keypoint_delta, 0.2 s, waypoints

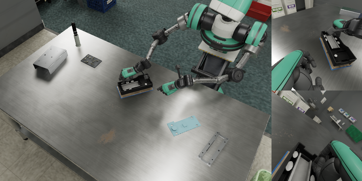R -96 1280 1120, -36 93 -1, -89 -34 -28, 0, tips 21 44 80, 18 45 124, 6 43 74, -10 40 66, -22 39 60. L 185 1226 1035, -12 79 60, 91 -15 38, 16, tips 17 -25 107, 17 -69 108, 6 -43 74, -9 -40 66, -22 -39 60. Base. Camera 1349, 0 77 63, 100 1 0

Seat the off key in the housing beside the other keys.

R496503506500500504500500504t500500500i499502500m499500500r500500500l500500500 L501500498495499500503498503t500500500i500501500m500500499r500501500l501500500 B500501500
